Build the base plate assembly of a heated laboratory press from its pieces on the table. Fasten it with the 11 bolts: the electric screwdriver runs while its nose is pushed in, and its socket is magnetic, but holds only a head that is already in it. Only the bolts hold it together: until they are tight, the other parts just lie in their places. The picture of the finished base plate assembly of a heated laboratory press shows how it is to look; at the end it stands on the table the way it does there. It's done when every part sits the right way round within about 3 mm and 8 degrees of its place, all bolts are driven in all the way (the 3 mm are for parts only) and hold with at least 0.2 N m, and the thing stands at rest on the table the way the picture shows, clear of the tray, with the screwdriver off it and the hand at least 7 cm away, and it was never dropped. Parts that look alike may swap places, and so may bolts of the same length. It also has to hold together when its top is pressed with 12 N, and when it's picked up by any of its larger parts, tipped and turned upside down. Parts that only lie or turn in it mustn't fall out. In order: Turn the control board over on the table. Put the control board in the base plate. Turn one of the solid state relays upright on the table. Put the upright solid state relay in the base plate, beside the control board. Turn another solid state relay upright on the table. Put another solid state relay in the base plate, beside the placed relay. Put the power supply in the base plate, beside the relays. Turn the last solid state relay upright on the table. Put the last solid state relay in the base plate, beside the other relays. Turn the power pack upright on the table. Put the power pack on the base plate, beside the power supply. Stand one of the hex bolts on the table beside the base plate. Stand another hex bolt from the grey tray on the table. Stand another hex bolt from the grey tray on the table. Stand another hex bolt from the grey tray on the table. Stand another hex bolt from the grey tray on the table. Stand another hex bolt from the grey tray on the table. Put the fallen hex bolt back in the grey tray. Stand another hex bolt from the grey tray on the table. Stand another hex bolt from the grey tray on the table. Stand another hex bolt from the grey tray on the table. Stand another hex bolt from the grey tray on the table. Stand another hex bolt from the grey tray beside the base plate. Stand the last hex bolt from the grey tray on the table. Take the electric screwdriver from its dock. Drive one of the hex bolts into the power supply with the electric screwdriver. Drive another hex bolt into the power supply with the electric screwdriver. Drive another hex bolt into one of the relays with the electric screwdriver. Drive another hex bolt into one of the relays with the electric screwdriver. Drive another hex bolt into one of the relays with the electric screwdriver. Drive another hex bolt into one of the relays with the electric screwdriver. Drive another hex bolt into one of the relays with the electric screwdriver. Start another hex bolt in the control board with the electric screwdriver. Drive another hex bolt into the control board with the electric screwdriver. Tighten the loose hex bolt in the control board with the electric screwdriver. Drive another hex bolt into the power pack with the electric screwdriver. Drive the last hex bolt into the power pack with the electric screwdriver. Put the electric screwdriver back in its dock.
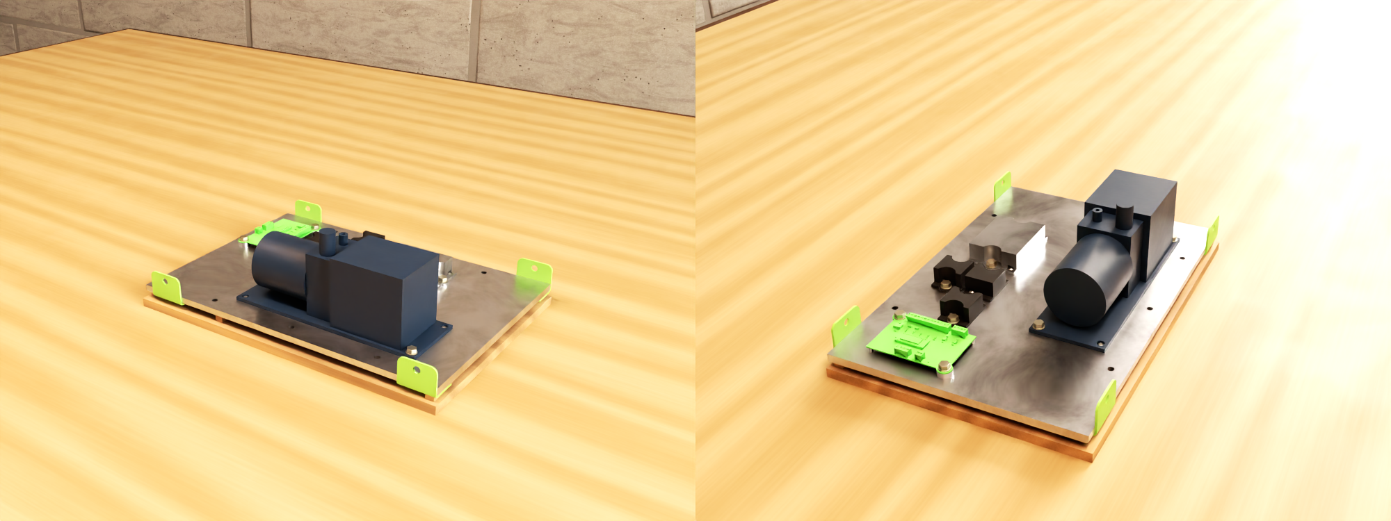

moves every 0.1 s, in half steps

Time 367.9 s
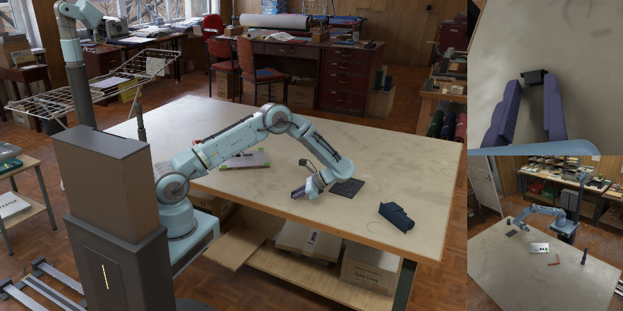C527 R554696555421559518522500597026e531614543

R499500496500500500483
hold
hold
hold
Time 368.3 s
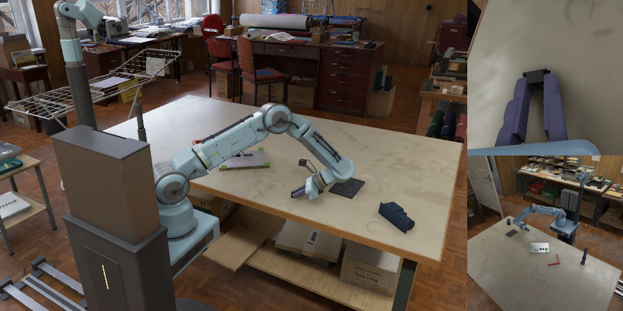C527 R553696555421559518522500597015e531613542

hold
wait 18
R502496499
R502492499499500498500
R503488501497504492500e487484511
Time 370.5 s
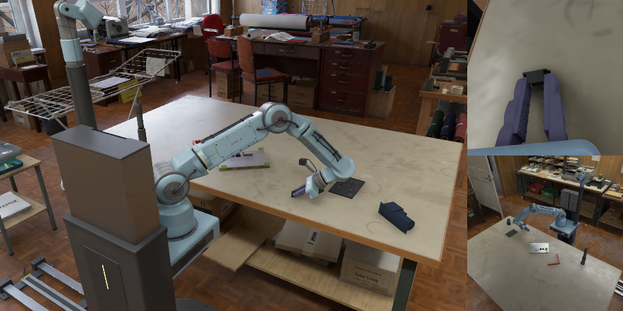C527 R554695554422560518523500597015e531613542

R503484503495506487500
R508482504495510480500
R510486505493512475500
R512492504492512471500
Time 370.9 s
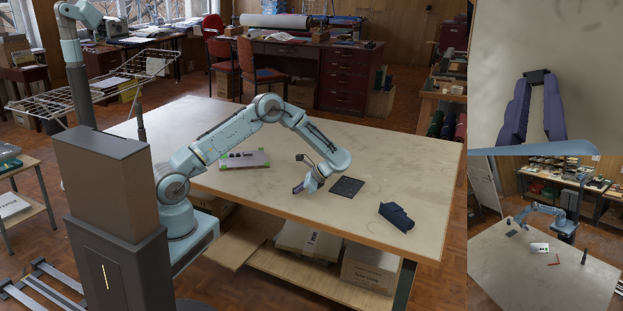C527 R555692555434573521530500595015e525606546

R512494504489514470500
R512496504489514468500
R512498504487514469500
R512500504487514471500
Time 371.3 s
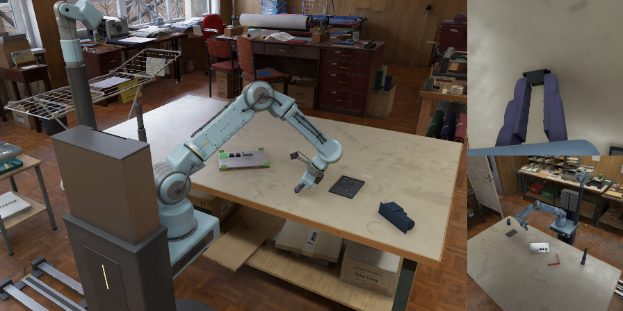C527 R558691556453586520539501592015e517598552

R511500502487514471500
R511500502485514471500
R512500504484514472500
R514500503484514472500e460490542
